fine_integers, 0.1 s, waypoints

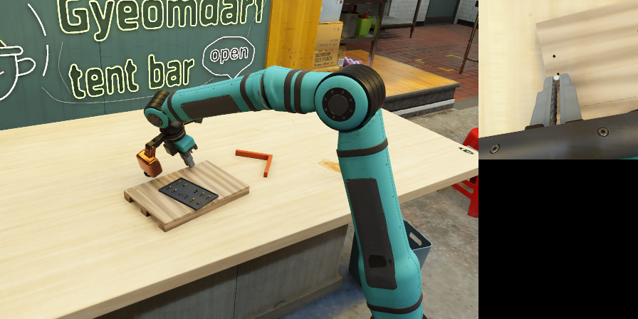R 783 140 53, 5 -43 -90, -99 -11 0, 6. Base. Camera -257 784 725, 68 -56 -47, -60 -80 7
78250,14047,5334,20897,-18661,4848,601,0,0,0

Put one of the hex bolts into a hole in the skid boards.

78453,12117,5160,20926,-18708,4867,0,-13,-108,2
